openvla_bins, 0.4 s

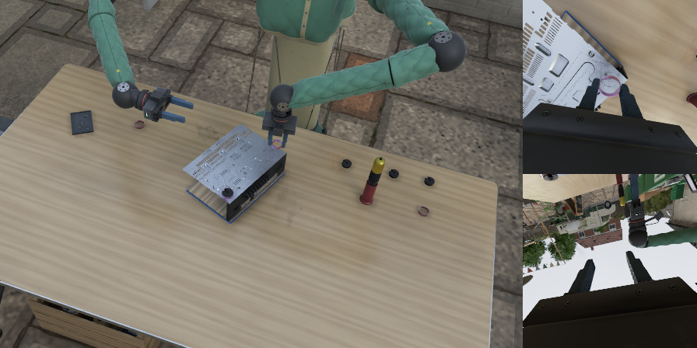R -242 -197 1772, 95 29 -15, 31 -72 62, 56. L 54 -108 1917, -7 63 77, 98 18 -5, 36. Base. Camera 1554, 7 -64 -77

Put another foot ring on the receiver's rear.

128 128 128 128 128 128 131 128 137 138 126 128 127 75 128 128 128
